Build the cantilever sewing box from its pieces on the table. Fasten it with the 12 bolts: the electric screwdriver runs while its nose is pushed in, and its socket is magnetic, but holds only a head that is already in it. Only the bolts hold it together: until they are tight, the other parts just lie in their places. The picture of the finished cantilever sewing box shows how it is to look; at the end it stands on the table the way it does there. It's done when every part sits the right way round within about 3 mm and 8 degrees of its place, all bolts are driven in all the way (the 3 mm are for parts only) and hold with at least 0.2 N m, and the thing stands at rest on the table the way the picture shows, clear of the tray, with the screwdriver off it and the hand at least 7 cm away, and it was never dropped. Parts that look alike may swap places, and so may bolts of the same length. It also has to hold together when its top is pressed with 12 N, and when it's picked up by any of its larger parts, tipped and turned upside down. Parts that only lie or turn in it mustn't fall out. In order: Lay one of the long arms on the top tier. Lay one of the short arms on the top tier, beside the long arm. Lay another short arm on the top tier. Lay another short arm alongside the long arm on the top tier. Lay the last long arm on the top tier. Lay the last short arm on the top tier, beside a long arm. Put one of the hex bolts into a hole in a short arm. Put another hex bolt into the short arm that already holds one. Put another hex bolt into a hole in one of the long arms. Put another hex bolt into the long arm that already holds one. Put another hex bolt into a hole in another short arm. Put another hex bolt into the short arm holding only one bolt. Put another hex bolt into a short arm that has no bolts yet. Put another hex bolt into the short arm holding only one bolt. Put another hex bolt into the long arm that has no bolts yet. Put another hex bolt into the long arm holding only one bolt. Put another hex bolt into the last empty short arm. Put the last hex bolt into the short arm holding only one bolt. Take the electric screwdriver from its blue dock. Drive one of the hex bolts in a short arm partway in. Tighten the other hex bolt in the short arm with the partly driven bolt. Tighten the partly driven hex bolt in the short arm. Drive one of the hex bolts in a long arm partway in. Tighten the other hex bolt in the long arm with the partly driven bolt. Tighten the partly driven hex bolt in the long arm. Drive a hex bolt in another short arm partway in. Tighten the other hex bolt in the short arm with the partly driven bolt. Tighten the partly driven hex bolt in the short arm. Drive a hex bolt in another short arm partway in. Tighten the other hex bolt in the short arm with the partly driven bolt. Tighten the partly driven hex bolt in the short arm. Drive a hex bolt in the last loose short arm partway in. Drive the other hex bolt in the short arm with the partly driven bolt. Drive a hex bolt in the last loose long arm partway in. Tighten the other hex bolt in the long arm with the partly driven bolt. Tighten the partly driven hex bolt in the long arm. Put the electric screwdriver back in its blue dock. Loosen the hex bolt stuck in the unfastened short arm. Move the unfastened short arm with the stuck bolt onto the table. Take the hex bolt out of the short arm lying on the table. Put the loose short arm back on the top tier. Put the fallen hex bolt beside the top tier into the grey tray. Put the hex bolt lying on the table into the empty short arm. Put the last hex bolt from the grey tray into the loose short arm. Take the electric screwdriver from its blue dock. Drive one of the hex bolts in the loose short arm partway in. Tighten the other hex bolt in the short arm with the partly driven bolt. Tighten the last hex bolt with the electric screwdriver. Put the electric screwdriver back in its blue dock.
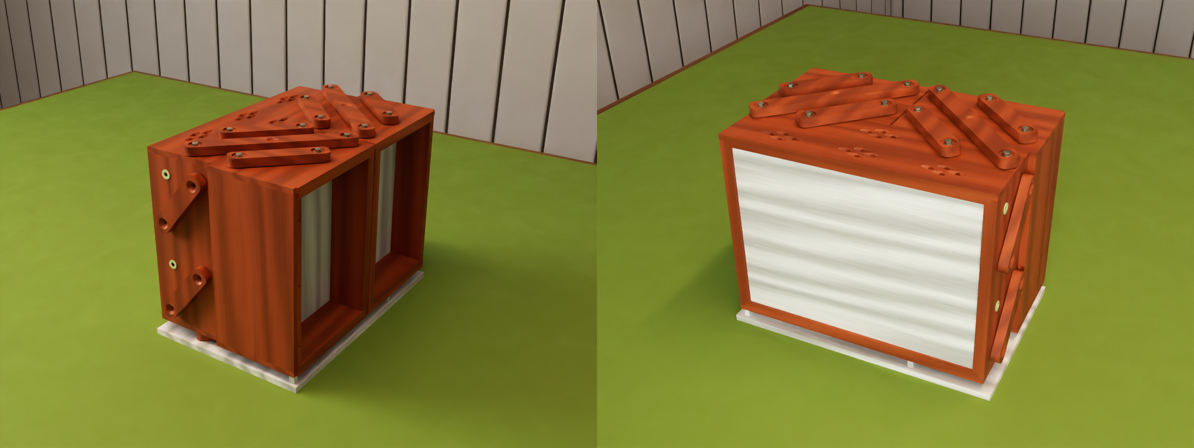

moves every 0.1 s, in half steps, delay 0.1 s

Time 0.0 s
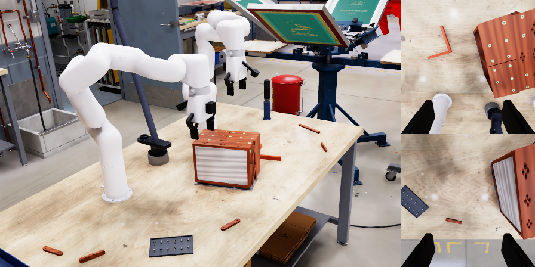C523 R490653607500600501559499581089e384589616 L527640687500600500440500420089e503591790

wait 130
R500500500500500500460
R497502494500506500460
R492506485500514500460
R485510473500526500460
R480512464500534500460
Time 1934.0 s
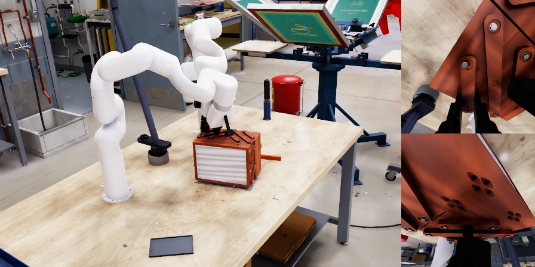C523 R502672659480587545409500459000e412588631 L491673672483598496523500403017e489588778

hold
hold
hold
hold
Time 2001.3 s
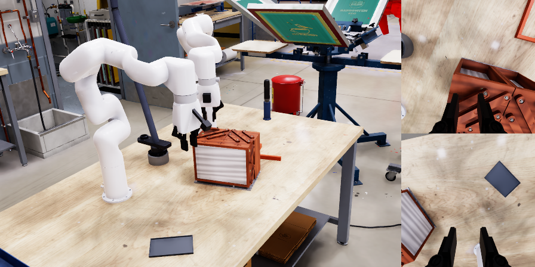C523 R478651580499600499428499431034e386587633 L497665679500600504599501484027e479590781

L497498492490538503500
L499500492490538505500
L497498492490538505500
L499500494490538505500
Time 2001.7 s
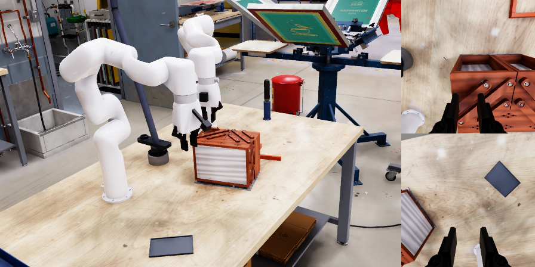C523 R478651580499600499428499431034e386587633 L496665678498600498591501458027e480590784

L495502494492538505500
L499502494493538507500
L497502494493538507500
L497500494493536507500
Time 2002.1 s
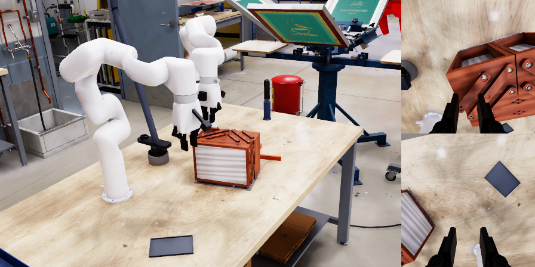C523 R478651580499600499428499431034e386587633 L496665677493600493576501435027e482590786

L495500492495538507500
L497500492495538509500
L495502494495538509500
L497502494495538509500
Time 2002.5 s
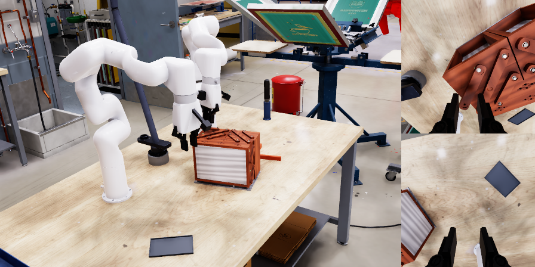C523 R478651580499600499428499431034e386587633 L495665675486599492556501417027e485590785

L495504494497538508500
L495506494497534508500
L493512495497532508500
L496510496499524506500
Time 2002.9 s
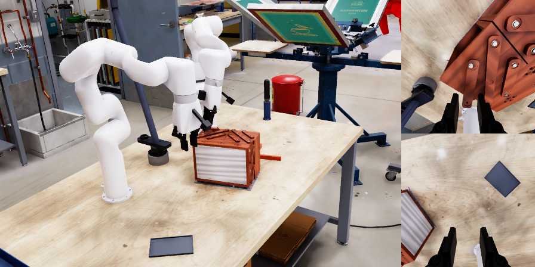C523 R478651580499600499428499431034e386587633 L494666674478597493532501405027e488589783

L498508498500512504500
hold
hold
hold
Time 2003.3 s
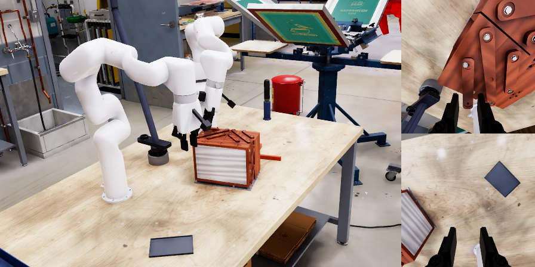C523 R478651580499600499428499431034e386587633 L494667673475597495521500402027e489588780

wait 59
L500502500
L498506500
L498512500
L496512500
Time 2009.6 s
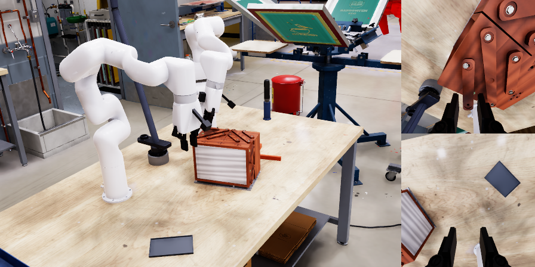C523 R478651580499600499428499431034e386587633 L493668674475597495522501402027e489588780

L496512500
L496512498
L498512500
L498508500
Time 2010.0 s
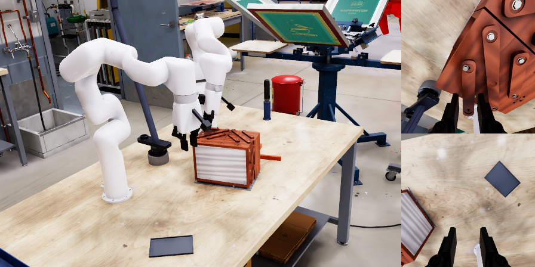C523 R478651580499600499428499431034e386587633 L493670673475597495522501402027e490588780

L498506498
L498506498
hold
hold
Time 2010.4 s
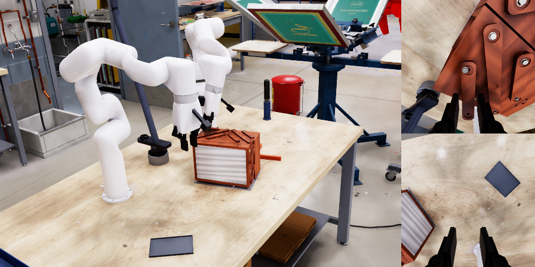C523 R478651580499600499428499431034e386587633 L492672673475597495522501402027e490588779

hold
hold
hold
hold
hold
hold
L500500500500500500473
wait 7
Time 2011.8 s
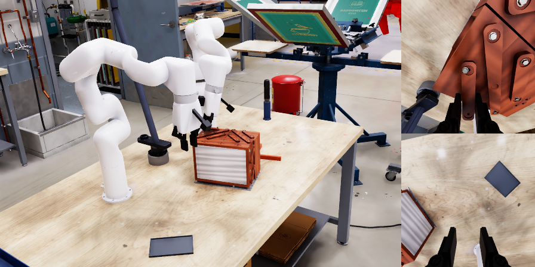C523 R478651580499600499428499431034e386587633 L492672673475597495522500402017e490588779

hold
hold
hold
hold
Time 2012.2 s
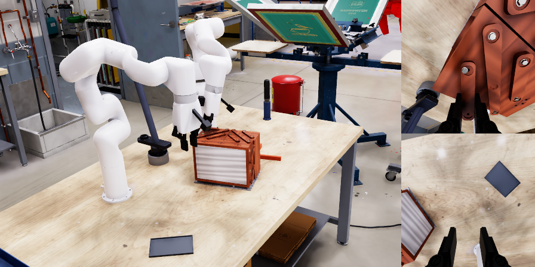C523 R478651580499600499428499431034e386587633 L492672673475597495521500402016e490588779

hold
hold
hold
hold
hold
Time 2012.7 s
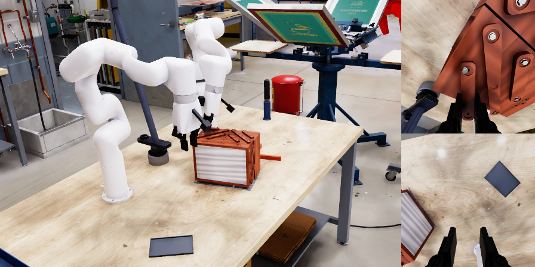C523 R478651580499600499428499431034e386587633 L492672673475597495522500402016e490588779

hold
hold
hold
hold
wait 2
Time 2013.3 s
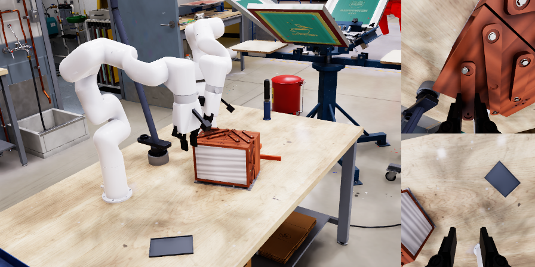C523 R478651580499600499428499431034e386587633 L492672673475597495521500402016e490588779

hold
hold
hold
hold
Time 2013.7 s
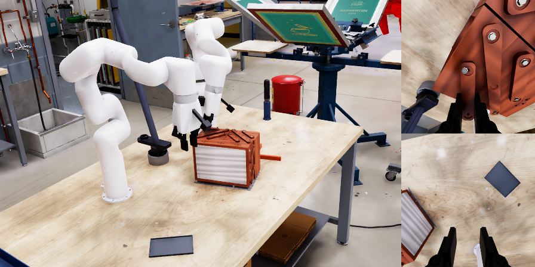C523 R478651580499600499428499431034e386587633 L492672673475597495522501402016e490588779

hold
hold
hold
L502498500
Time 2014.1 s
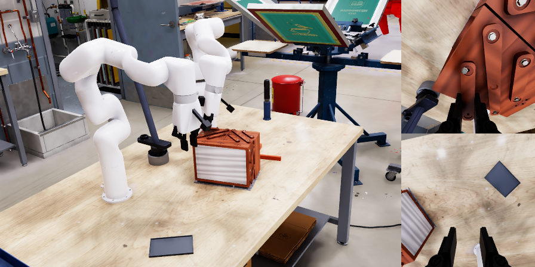C523 R478651580499600499428499431034e386587633 L492672673475597495522501402016e490588779

L502498498500494500500
L504498496500488500500
L503498494500484500500
L503498494500484498500
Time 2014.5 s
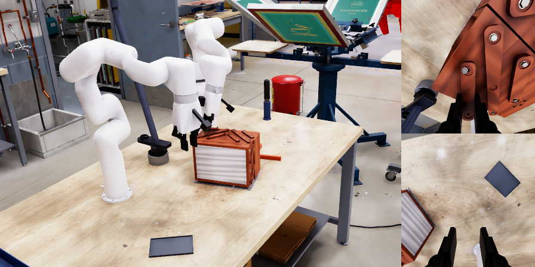C523 R478651580499600499428499431034e386587633 L492672673475597494526501403016e490588779

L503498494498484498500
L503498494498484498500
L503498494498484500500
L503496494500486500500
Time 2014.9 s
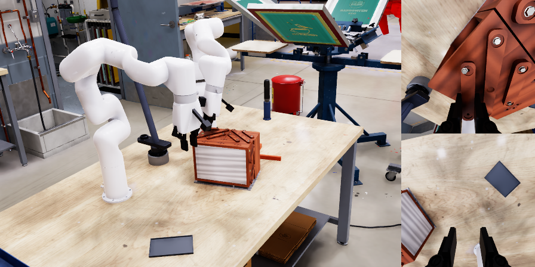C523 R478651580499600499428499431034e386587633 L493672672476597491536501407016e489588780

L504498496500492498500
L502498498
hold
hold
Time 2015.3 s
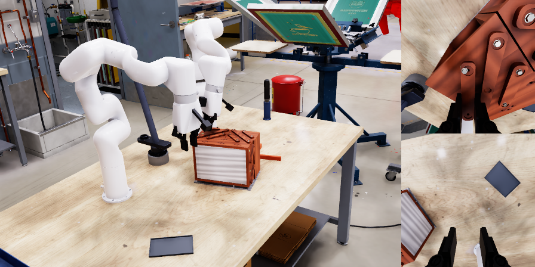C523 R478651580499600499428499431034e386587633 L494671671477597490541500409016e489588780

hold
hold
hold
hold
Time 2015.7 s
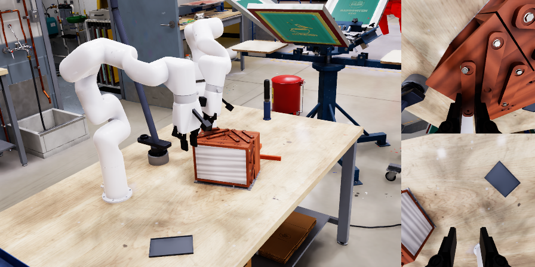C523 R478651580499600499428499431034e386587633 L494672671477597490541500409017e489588780

hold
hold
hold
hold
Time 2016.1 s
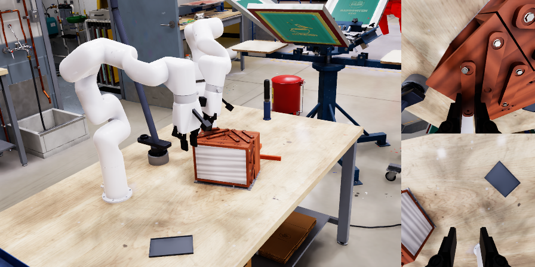C523 R478651580499600499428499431034e386587633 L494672671477597490541500409017e489588780

hold
hold
hold
hold
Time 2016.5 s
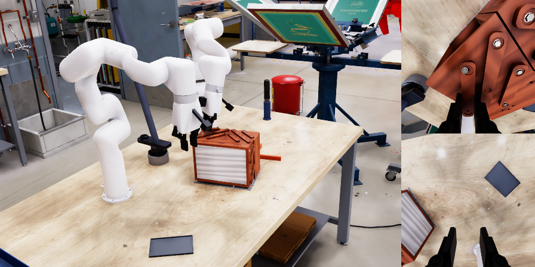C523 R478651580499600499428499431034e386587633 L494672671477597490541500409017e489588780

hold
hold
hold
hold
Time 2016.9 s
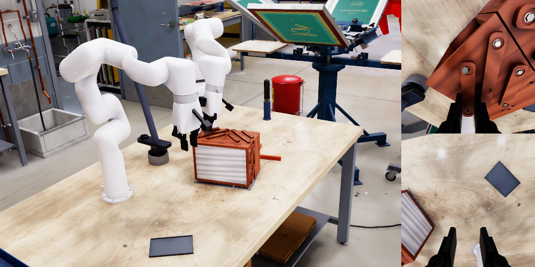C523 R478651580499600499428499431034e386587633 L494672671477597490541500409017e489588780

hold
hold
L500500500500496500500
L502500498500492500500
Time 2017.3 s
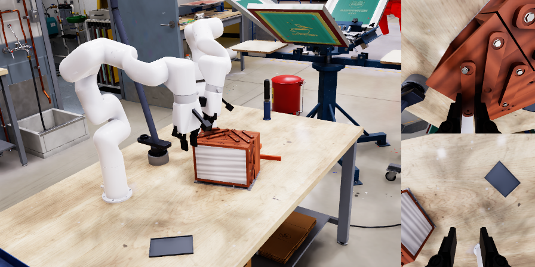C523 R478651580499600499428499431034e386587633 L494672671477597490541501409017e489588780

L504500496500488500500
L503500494500486500500
L503500494500486500500
L504500496500484500500
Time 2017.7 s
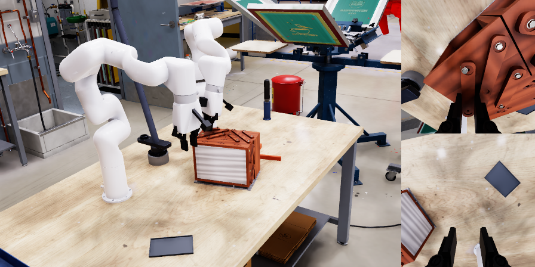C523 R478651580499600499428499431034e386587633 L494672670478597488549501413017e488588780

L504500496498484500500
L504500496498486500500
L504500496500486500500
L504500496500486500500
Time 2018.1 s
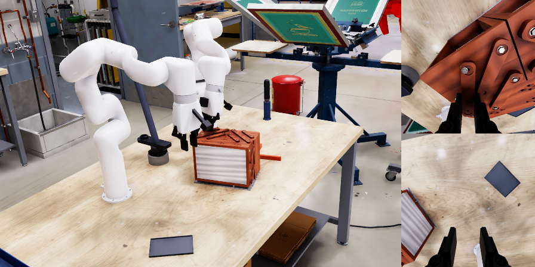C523 R478651580499600499428499431034e386587633 L495672669479597485558500418017e487588780

L502500496500488500500
hold
L500500500500498500500
hold
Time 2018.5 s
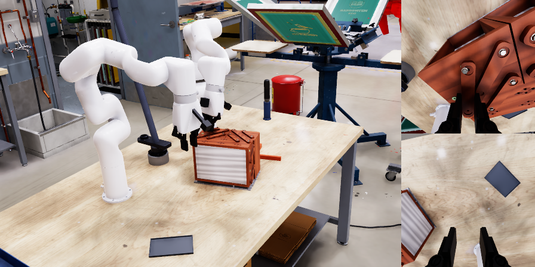C523 R478651580499600499428499431034e386587633 L495672668480597484563500423017e487588780

hold
hold
hold
hold
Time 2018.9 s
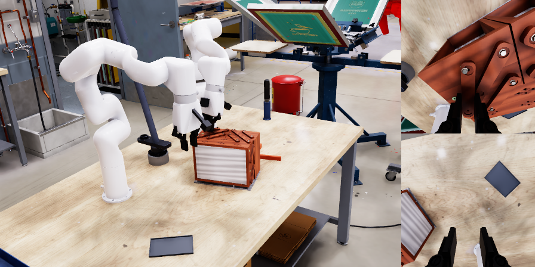C523 R478651580499600499428499431034e386587633 L495672669480597484563500423017e487588781

hold
hold
hold
hold
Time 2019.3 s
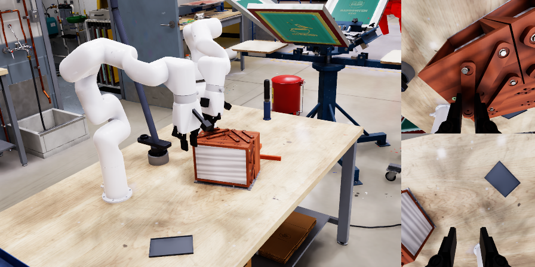C523 R478651580499600499428499431034e386587633 L495672669480597484563500423017e487588781

hold
hold
hold
hold
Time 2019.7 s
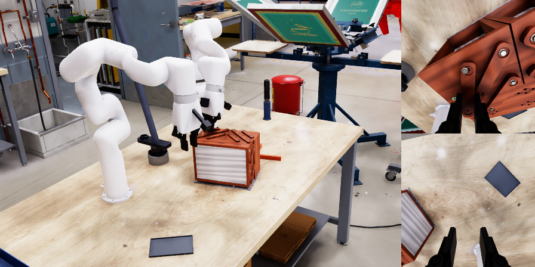C523 R478651580499600499428499431034e386587633 L495672669480597484563500423017e487588781

hold
hold
hold
hold
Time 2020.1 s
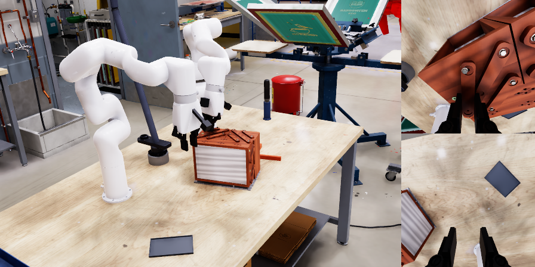C523 R478651580499600499428499431034e386587633 L495672669480597484563500423017e487588781

hold
hold
hold
hold
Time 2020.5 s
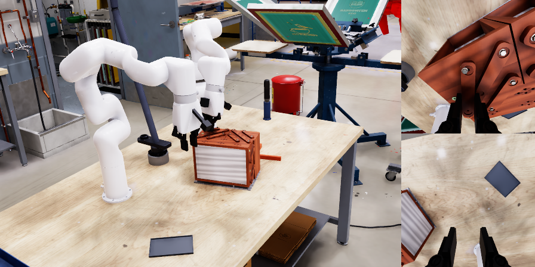C523 R478651580499600499428499431034e386587633 L495672669480597484563500423017e487588781

L502500498500494500500
L504500498500488500500
L504500496500486500500
L506500495500486500500
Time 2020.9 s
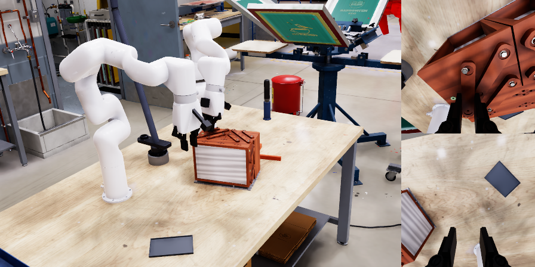C523 R478651580499600499428499431034e386587633 L496672668481597483567501426017e487588781

L506500495500484500500
L506500497500484500500
L504500498500486500500
L506500495500486500500
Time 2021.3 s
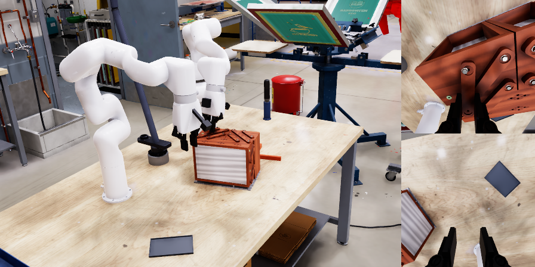C523 R478651580499600499428499431034e386587633 L497672667482597481575501434017e486588781

L506500495500486500500
L504500498500486500500
L504500498
hold
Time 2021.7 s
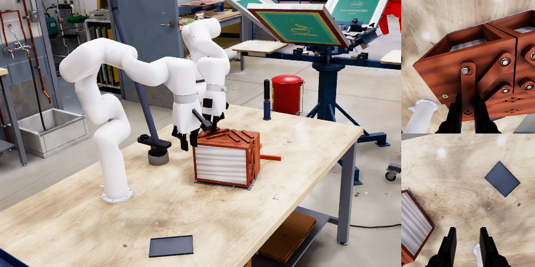C523 R478651580499600499428499431034e386587633 L498672667484597480581501441017e485588781

hold
L500500500
hold
hold
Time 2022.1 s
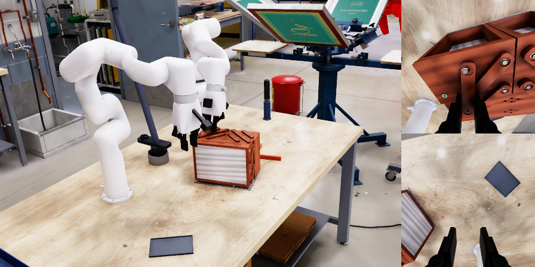C523 R478651580499600499428499431034e386587633 L498672667484597480581501441017e485588781

hold
hold
hold
hold
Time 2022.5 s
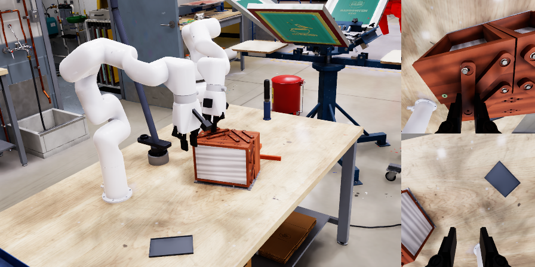C523 R478651580499600499428499431034e386587633 L498672667484597480581501441017e485588781

hold
hold
hold
hold
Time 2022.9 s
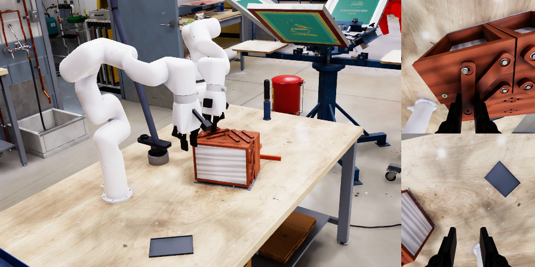C523 R478651580499600499428499431034e386587633 L498672667484597480581501441017e485588781

hold
hold
hold
hold
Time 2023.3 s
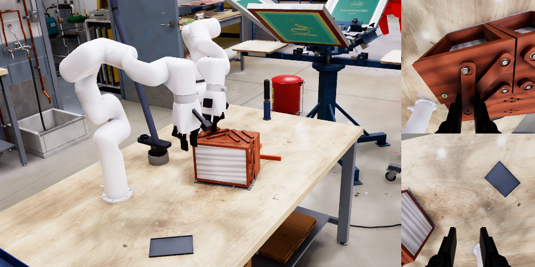C523 R478651580499600499428499431034e386587633 L498672667484597480581501441017e485588781

hold
hold
hold
hold
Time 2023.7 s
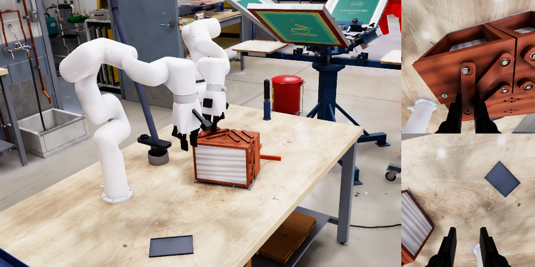C523 R478651580499600499428499431034e386587633 L498672667484597480581501441017e485588781

L500500500500498500500
L502500498500494500500
L504500498500488500500
L506500497500486500500
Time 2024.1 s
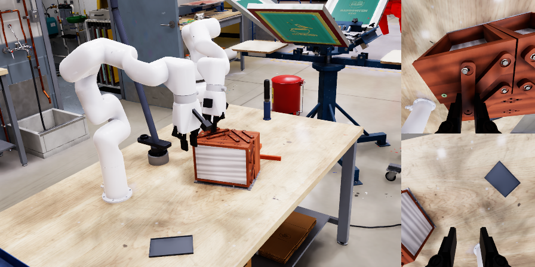C523 R478651580499600499428499431034e386587633 L498672666485597480583501444017e485588781

L506500497500486500500
L506500497500486498500
L506500497498484498500
L506502497498484500500
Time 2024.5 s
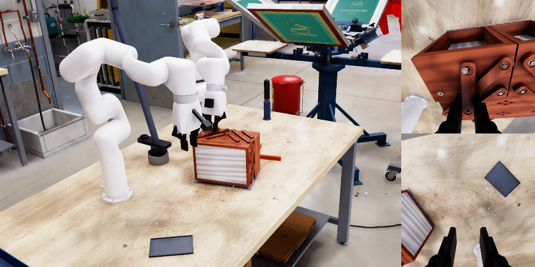C523 R478651580499600499428499431034e386587633 L499671666488597478588501453017e484589781

L506502499500486500500
L506502499500486500500
L506502499500486500500
hold
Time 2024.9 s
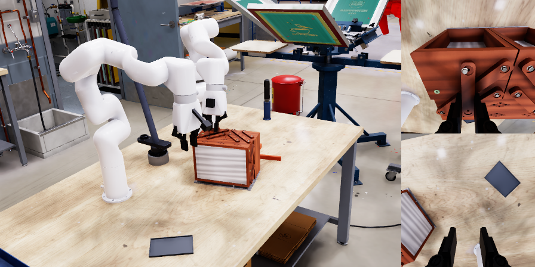C523 R478651580499600499428499431034e386587633 L500671666490597476593501462017e483589781

hold
hold
L500502500500500500500
hold
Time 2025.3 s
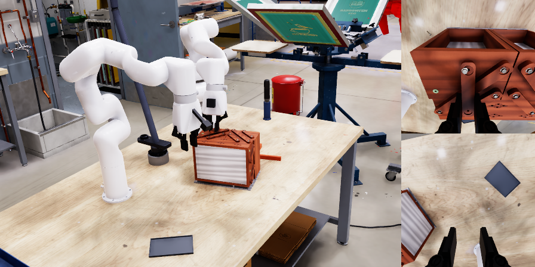C523 R478651580499600499428499431034e386587633 L501671666490597476594501465017e483589781

hold
hold
hold
hold
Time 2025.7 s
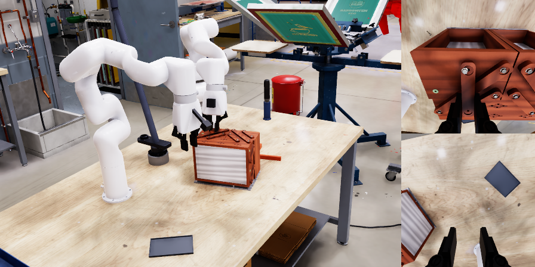C523 R478651580499600499428499431034e386587633 L501671666490597476594501465017e483589781

hold
hold
hold
hold
